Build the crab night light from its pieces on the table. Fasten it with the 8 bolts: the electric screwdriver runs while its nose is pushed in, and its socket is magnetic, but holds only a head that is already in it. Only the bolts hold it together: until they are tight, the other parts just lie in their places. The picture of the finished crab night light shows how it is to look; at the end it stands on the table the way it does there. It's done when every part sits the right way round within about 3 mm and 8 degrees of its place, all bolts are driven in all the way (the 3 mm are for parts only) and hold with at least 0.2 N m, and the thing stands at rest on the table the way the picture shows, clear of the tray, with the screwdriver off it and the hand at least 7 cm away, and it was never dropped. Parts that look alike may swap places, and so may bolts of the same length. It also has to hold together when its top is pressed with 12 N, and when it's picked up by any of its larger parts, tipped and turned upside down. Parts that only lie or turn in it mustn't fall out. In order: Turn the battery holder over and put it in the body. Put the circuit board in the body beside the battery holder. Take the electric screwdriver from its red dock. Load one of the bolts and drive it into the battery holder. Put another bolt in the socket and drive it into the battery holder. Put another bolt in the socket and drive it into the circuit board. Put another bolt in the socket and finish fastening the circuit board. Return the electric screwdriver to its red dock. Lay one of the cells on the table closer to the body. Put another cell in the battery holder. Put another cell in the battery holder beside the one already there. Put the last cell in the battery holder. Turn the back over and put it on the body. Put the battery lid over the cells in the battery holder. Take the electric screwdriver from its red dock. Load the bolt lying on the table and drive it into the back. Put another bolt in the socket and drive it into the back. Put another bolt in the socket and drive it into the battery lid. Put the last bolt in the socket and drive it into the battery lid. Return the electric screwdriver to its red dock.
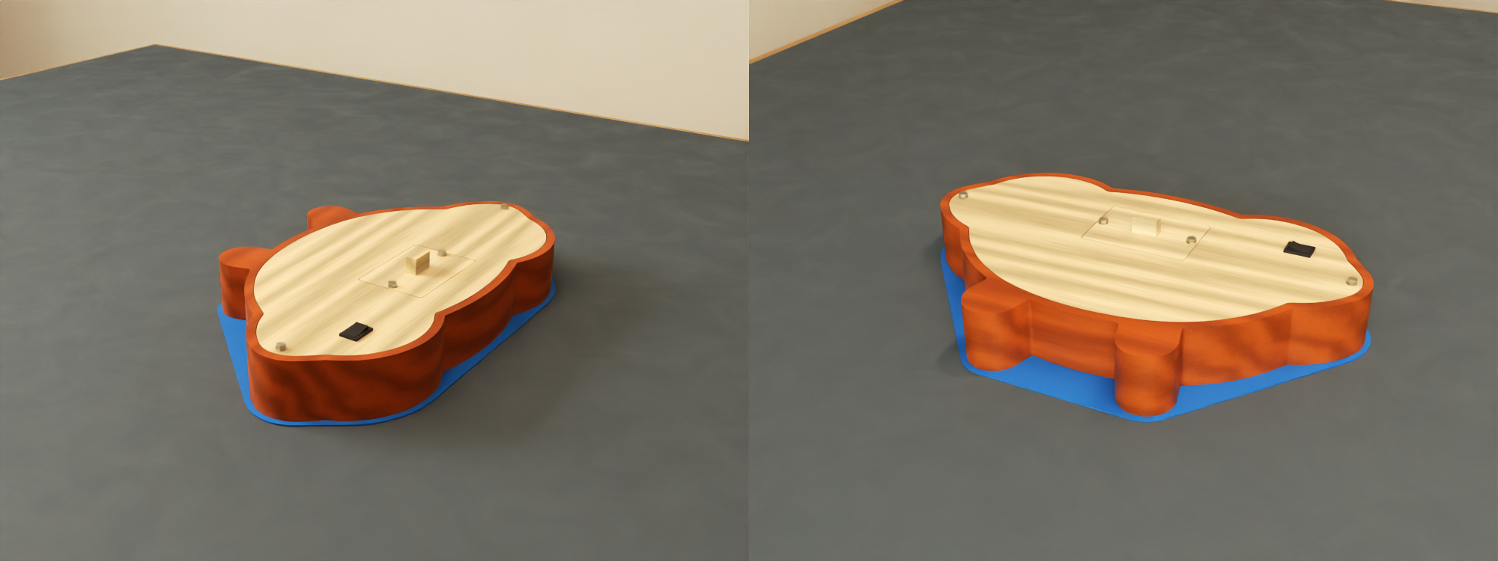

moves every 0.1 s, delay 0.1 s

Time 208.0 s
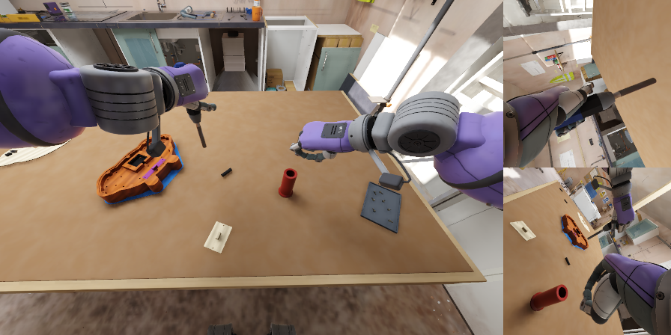C550 R536581326498591541406485531000t518539606i519552608m506545563r489544556e621549257 L463552352451538578415500447000t563403579i522453587m505459580r489464570e398515276 E500550

R468500501504482497500i503485489 L510501511493509489500
R469501501504482497500 L510503512492510488500
R472499501505483497500 L510501513492511488500
R474499501505483497500 L510501513493511488500
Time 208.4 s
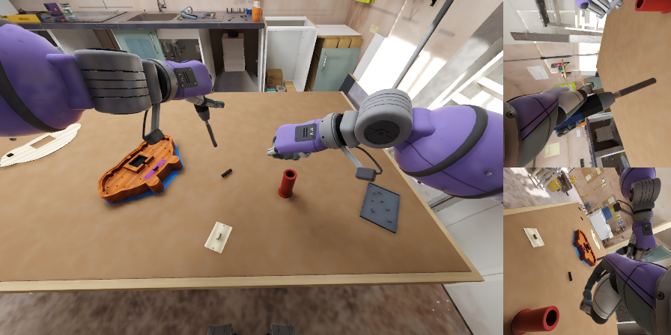C550 R519581328491589545401488503000t519539606i519551608m506545563r489544556e610552268 L465553358468553579410509458000t564403579i522453587m505459580r488464570e394515274 E500550

R477499501504483497500 L510500513493510488500m500500495r500499495
R477500501504483496500 L511501513492510488500
R478501501505483496500 L511502513492511488500i500501496e507489504
R478499502505483497500t501514492 L510502512492511488500
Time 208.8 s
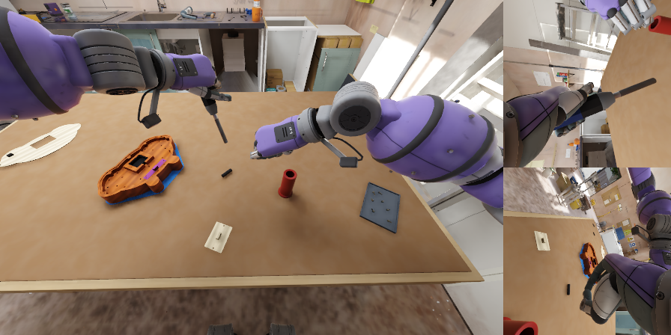C550 R509581328485587547402493480000t519539606i519551608m506545563r489544556e603554277 L470554363488564576407519469000t564403579i522453587m505459580r489464570e394514275 E500550

R479499502504483497500 L511502512492510488500i500501496
R479498502504483497500 L511501514493509487500e531459512
R480500502504484497500 L509502515494508488500e539459515
R482500501504487497500 L508502512493509490500i500501496e532478515
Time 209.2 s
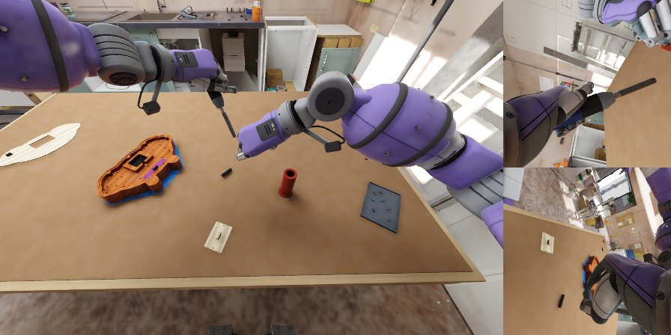C550 R498579329475584548412501453000t518539607i519551608m506545563r489544556e594554284 L476555369514572568408535481000t564403579i521454586m505459580r489465569e403502278 E500550

R486500500503490498500 L508503508494507492500
R489500500502493498500 L508508502495506494500m500500495
L509508497e500511505
R499500500500499500500 L509510493499501499500
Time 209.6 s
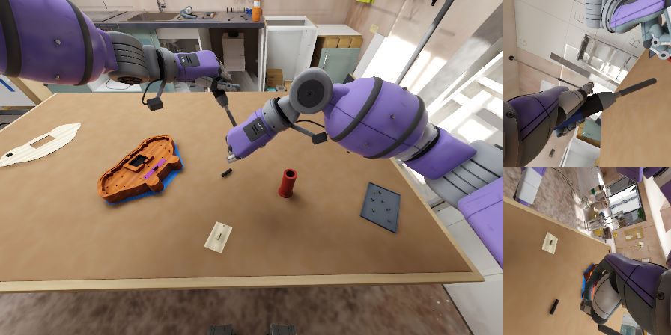C550 R493580329471583548419506441000t518539607i519551608m506545563r489544556e587554289 L480558372528574561411544487000t564403579i521454586m505459580r489465569e413498284 E500550

L508510492499500499500i500501496r500499495e490515501
L507508493
L503506495
Li500501496
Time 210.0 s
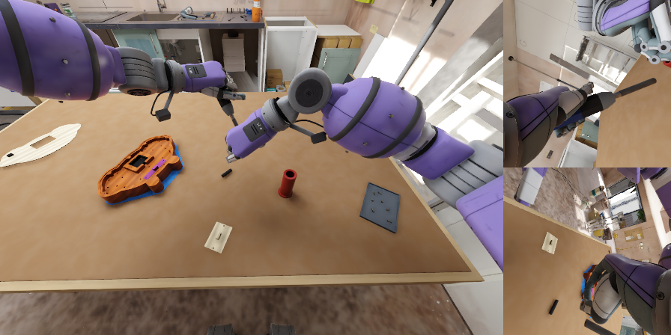C550 R492580329471583547420506441000t518539607i519551608m506545563r489544556e587554289 L483563369529575560412545487000t564403579i521454586m505460579r489465569e409504285 E500550

Lm500500495
L501499499
Li500501496
Ri503485488
hold
Lr500498495
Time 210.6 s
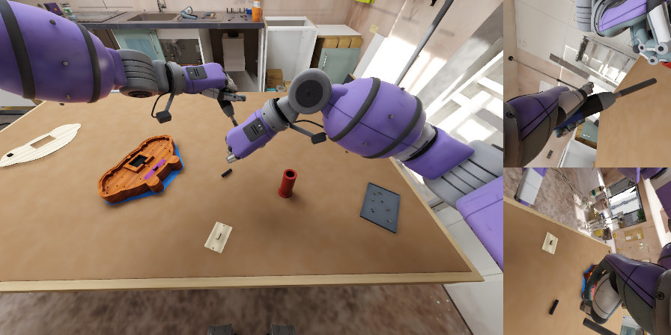C550 R493580329471583547420506441000t518539607i519551608m506545563r489544556e587554289 L483563369529575560412545487000t564403579i521455586m505460579r489466568e408505285 E500550

Lm500500495
hold
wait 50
Ri504485487
hold
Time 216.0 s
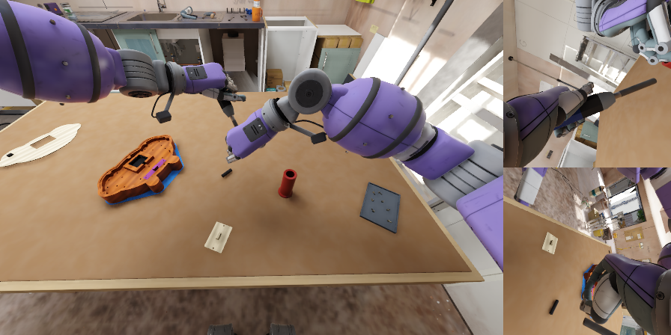C550 R493580329471583547420506441000t518539607i519551608m506545563r489544556e587554289 L483563369529574560412545487000t564403579i521455586m505461579r489466568e409505285 E500550

hold
Ri504485487
R502502503
R505504509
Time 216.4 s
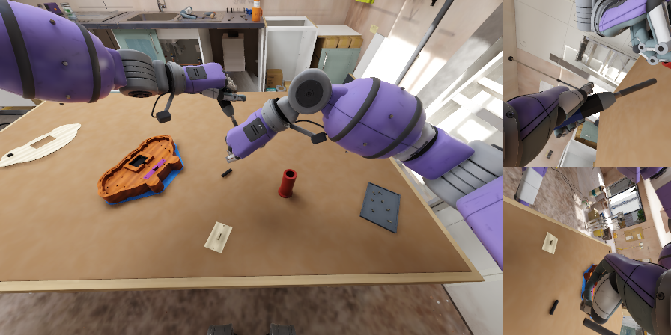C550 R493580329471583547420506441000t518539606i519551608m506545563r489544556e587554289 L483563369529574560412545487000t564403579i521455586m505461579r489466568e409505285 E500550

R507506514
R508508516
R508507515
R507505512
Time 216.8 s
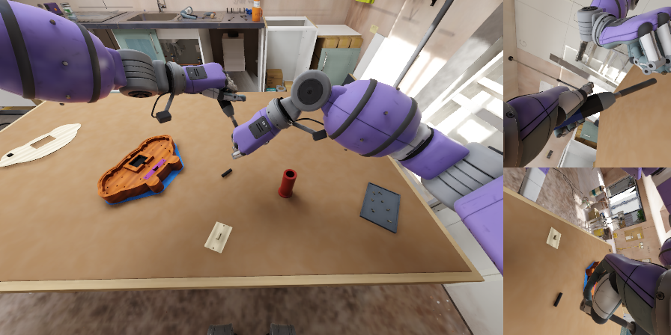C550 R496583335471583547420506441000t518539606i519551608m506545563r489544556e587555289 L483563369529574560412545487000t564403579i521455586m505461579r489466568e408505285 E500550

R503502508
R500499505
hold
hold
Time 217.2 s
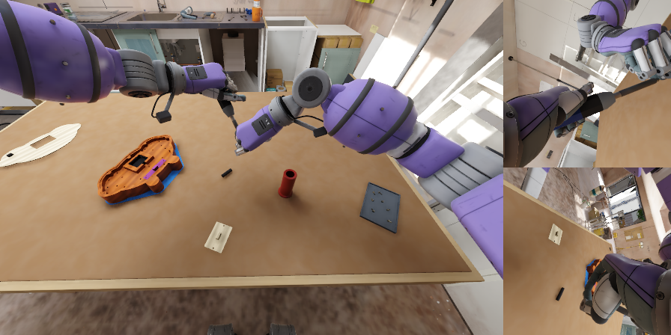C550 R497584338471583547420505441000t518539606i519551608m506545563r489544556e586555289 L483563369529574560412545487000t564403579i521455586m505461579r489466568e408505285 E500550

R500499500
hold
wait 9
R499500500t500513493
R499499500
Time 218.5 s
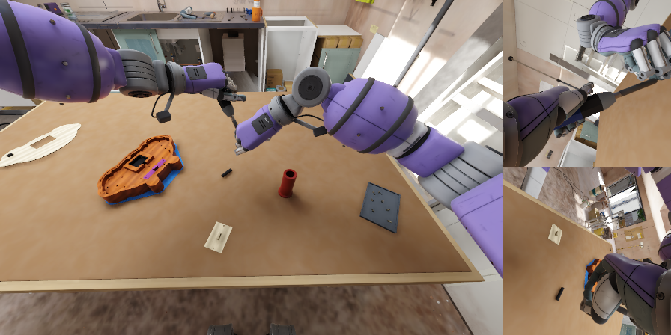C550 R497583338471583547420506441000t518539606i519551608m506545563r489544556e586555289 L483563369529574560412545487000t564403579i521455586m505461579r489466568e409505285 E500550

R500499500
R500499500
hold
R500499500
R500499500
hold
R499499500
